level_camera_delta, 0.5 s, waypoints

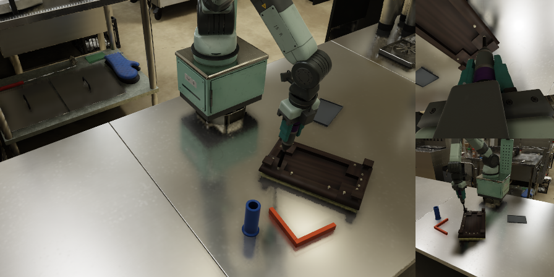R 226 682 819, -7 99 14, -86 2 -51, 33. Camera 882, 0 65 76, 100 0 0

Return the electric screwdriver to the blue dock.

R500493499500500500467
